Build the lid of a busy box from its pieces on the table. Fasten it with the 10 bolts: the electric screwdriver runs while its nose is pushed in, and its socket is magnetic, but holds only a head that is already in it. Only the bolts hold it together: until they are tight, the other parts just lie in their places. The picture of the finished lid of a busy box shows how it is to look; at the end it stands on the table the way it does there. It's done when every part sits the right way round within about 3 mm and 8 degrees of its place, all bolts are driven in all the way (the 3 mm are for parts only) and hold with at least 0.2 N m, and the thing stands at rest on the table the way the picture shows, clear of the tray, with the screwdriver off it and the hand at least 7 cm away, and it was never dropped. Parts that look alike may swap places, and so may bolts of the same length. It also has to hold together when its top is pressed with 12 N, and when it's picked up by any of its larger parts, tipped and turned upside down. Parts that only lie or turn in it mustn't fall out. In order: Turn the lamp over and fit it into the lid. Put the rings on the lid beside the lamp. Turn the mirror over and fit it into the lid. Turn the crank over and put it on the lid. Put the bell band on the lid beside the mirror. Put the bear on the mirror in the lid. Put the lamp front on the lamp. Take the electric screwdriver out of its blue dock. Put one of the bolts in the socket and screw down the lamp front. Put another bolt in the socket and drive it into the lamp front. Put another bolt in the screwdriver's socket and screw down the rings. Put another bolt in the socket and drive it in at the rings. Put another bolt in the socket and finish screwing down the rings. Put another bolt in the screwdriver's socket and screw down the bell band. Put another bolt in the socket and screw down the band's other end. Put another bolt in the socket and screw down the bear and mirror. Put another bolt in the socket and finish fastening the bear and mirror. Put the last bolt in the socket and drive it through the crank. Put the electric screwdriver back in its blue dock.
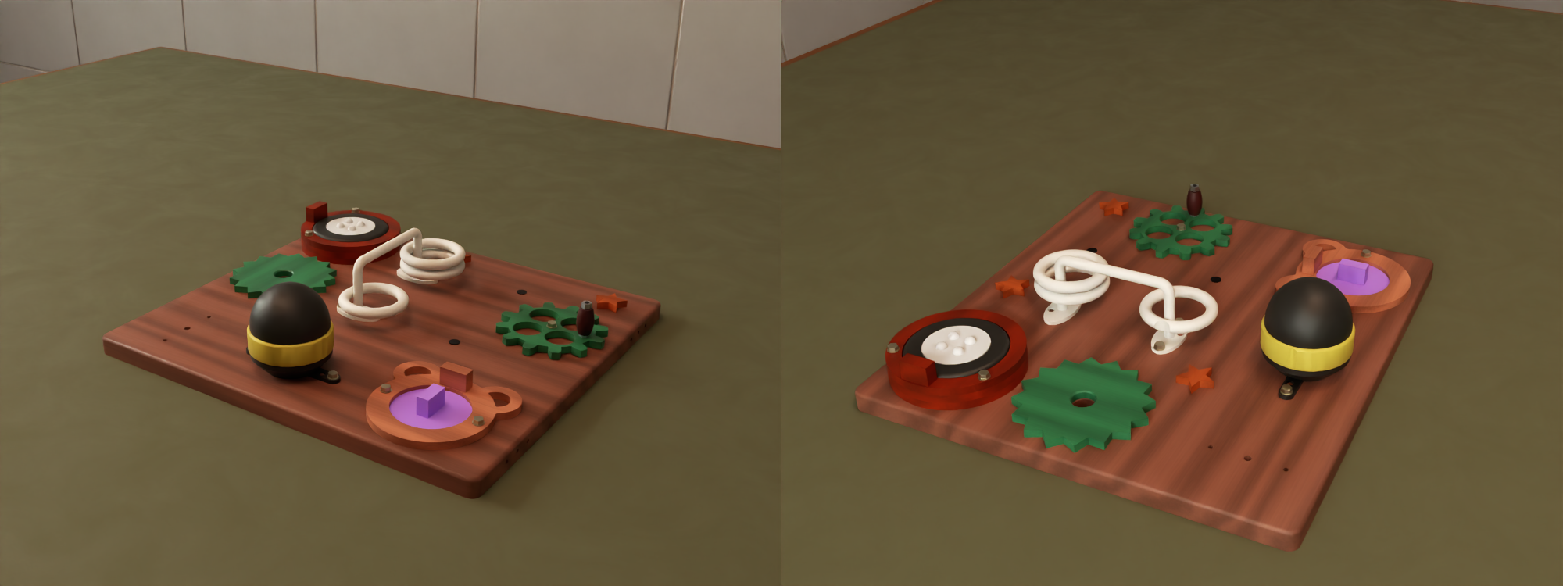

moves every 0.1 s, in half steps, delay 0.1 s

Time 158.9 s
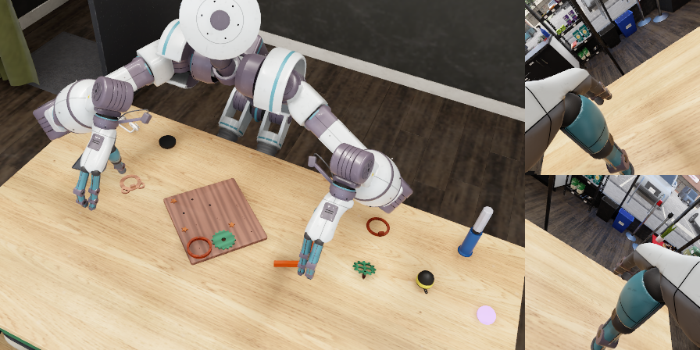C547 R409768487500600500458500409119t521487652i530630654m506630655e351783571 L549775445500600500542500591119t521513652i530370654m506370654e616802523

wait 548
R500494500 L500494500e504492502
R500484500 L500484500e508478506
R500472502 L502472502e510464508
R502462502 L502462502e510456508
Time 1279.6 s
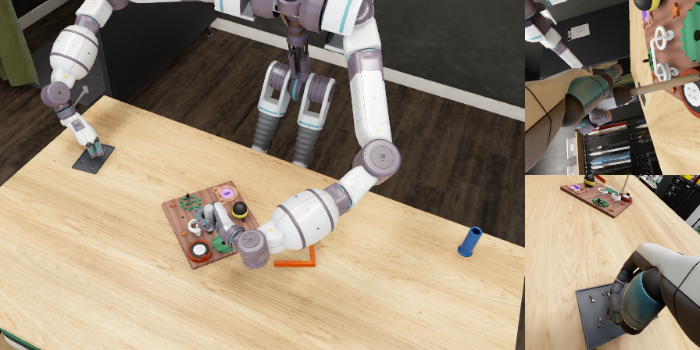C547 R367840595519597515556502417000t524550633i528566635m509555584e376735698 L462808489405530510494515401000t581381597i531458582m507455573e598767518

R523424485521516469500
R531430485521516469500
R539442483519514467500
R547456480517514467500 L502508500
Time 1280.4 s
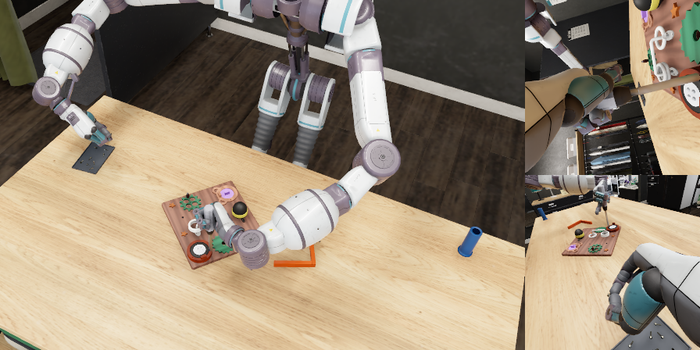C547 R384818589560575529540503408000t524550633i528566635m509555584e375737693 L461808489405530510494515401000t581381597i531458582m507455573e598767518

R579502475511514462500 L502506498
R581506477511514462500
R581508477511514464500
R583508475509516464500
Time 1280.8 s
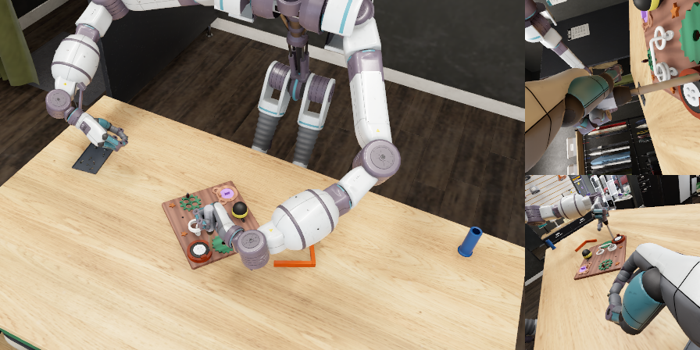C547 R403817584581552527530502405000t524550633i528566635m509555584e376744690 L461808489405530510494515401000t581381597i531458582m507455573e598767517

R585508473509516464500 L502508500
R583510473511516464500
R583508473511514464500 L502510498
R581508475511514464500
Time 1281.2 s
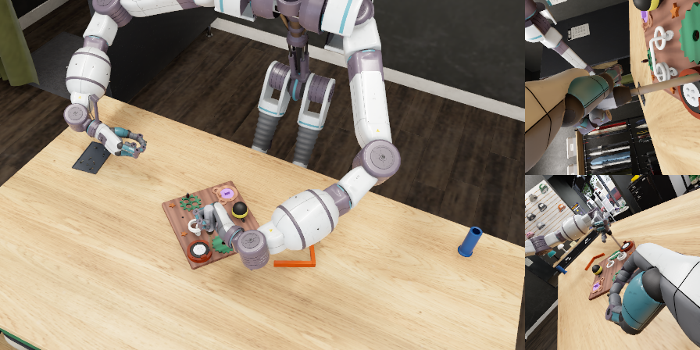C547 R421818578594528521521503402000t524550633i528566635m509555584e378752689 L462808489405530510494515401000t581381597i531458582m507455573e598767518

R579508477509514466500
R573510480509514468500 L502510500
R565508484509512472500
R553504486507510478500
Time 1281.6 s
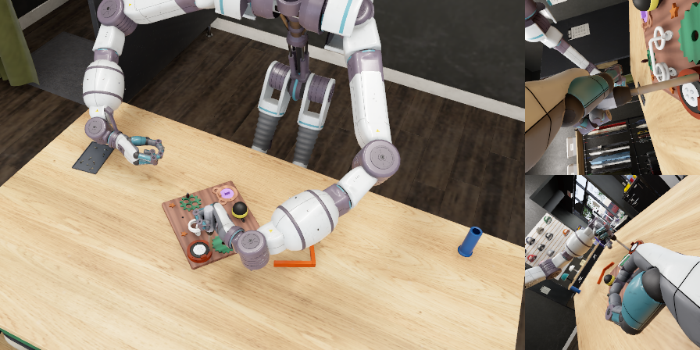C547 R435818574599506514514506401000t524550633i528566635m509555584e381759688 L461809489405530510494516401000t581381597i531458582m507455573e598768518

R536502489505508484500
R522502493502506490500 L502510500
R510502494
R504502498
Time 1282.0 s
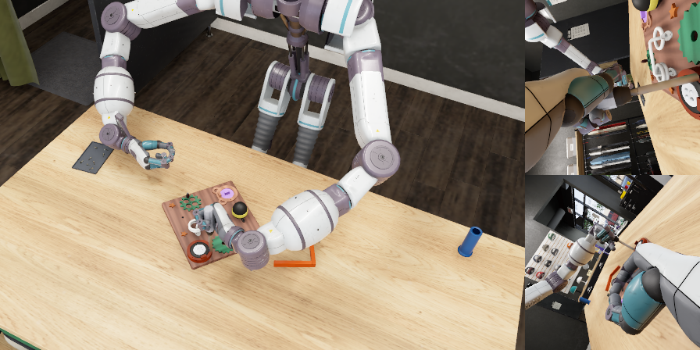C547 R443818571599493509509508401000t524550633i528566635m509555584e383764688 L461809489405530510494515401000t581381597i531458582m507455573e598768518

Rt501502499
hold
hold
R500500498
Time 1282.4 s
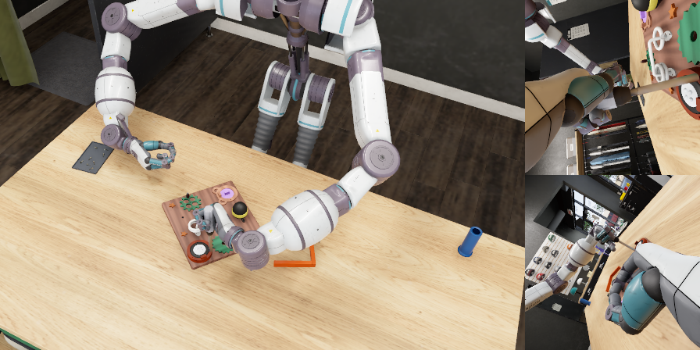C547 R444818571599493508509508401000t524550633i528566635m509555584e383764688 L461809489405530510494515401000t581381597i531458582m507455573e598768518

Lm500496495
hold
hold
hold
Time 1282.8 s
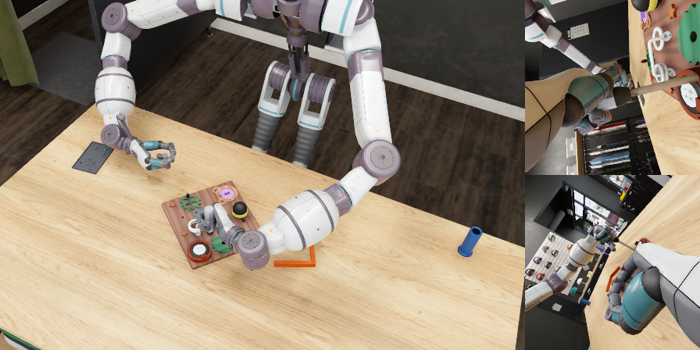C547 R444818571599494508509508401000t524550633i528566635m509555584e383764688 L462809489405530510494515401000t581381597i531459581m507455572e598768518

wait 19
L500506500
L502500500
L498498504496500500500
L491502520484500493500e516482495
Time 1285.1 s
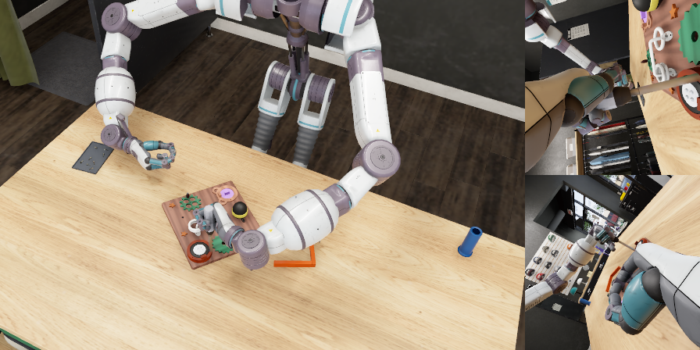C547 R444818571599494508509508401000t524550633i528566635m509555584e383764688 L461809489405531510494514401000t581381597i531459581m507455573e598767517

L483510537470500487500
L478516545465500485500
L478522545463500483500
L478526543465500483500
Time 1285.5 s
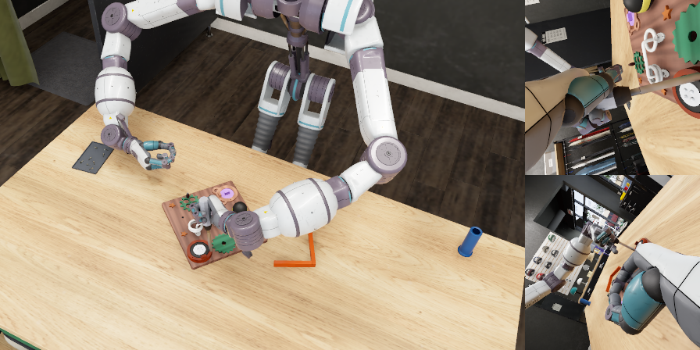C547 R444818571599494508509508401000t524550633i528566635m509555584e383764688 L458811496409541503495495400000t581381597i531459581m507455573e601762516

L483522535469500485500
L491514520482500491500
L498502506
L500496498
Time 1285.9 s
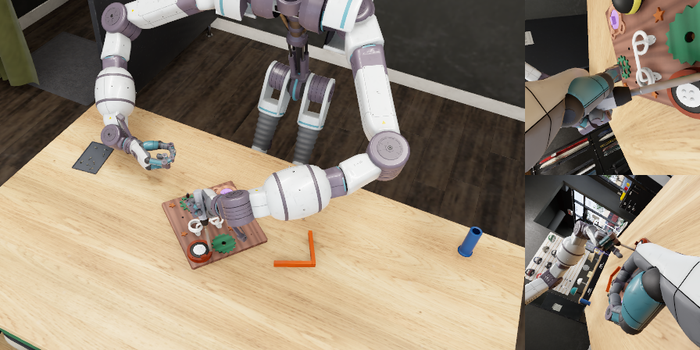C547 R444818571599493508509508401000t524550633i528566635m509555584e383764688 L455815502413549494494477403000t582381597i531459581m507455573e602755513

L500492498
L500490500
hold
L500494500
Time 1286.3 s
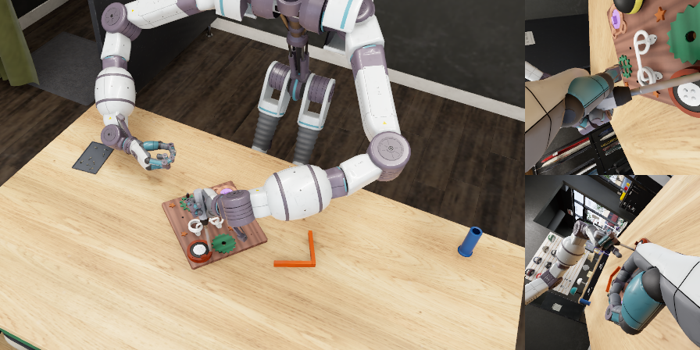C547 R444818571599494508509508401000t524550633i528566635m509555584e383764688 L455813502412548495494478403000t582381597i531459581m507455573e602756513

hold
hold
hold
hold
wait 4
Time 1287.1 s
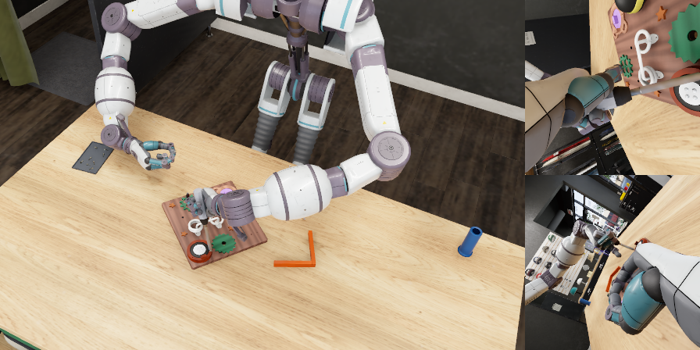C547 R444818571599494508509508401000t524550633i528566635m509555584e383764688 L455813501412548495494478403000t582381597i531459581m507455573e602755513

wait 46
Ri500499500
hold
hold
hold
hold
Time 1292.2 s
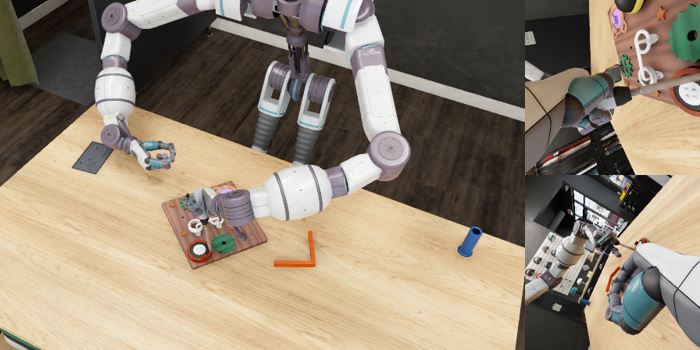C547 R444818571599494508509508401000t525550633i528565635m509555584e383764688 L455813501412548495494478403000t582381597i531459581m507455573e602755513

hold
L500494502
L500484502
L498466506e502476492
L496444510
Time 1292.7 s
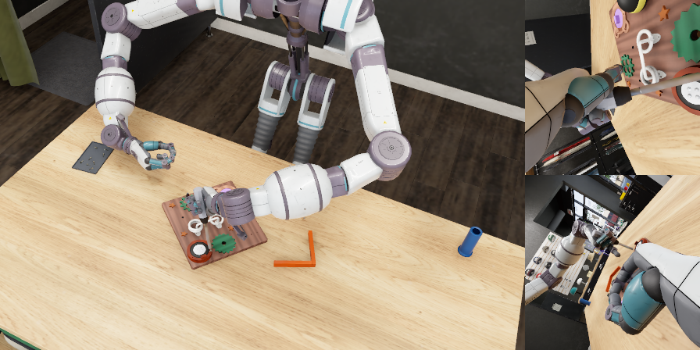C547 R444818571599494508509508401000t525550633i528565635m509555584e383764688 L455810502412548495494478403000t582381597i531459581m507455573e603754512

L491428522502500500500
L489426538506502502500
L482430555512502504500
L476434569514500504500
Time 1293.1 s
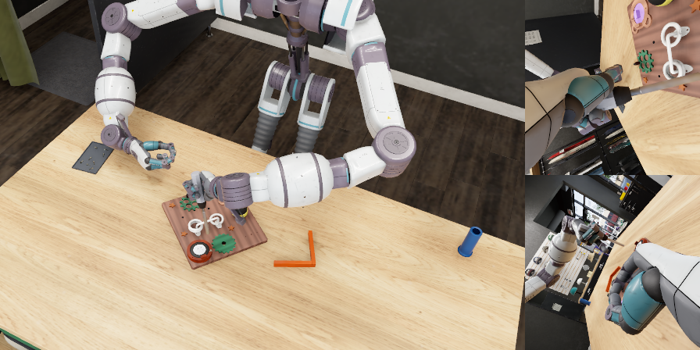C547 R444818571599493508509508401000t525550633i528565635m509555584e383764688 L453796509411546497494482402000t582381597i531459581m507455573e604749511

L471436577516500507500
L469434581516502509500
L469436579516502509500
L471436577516500509500e488496498
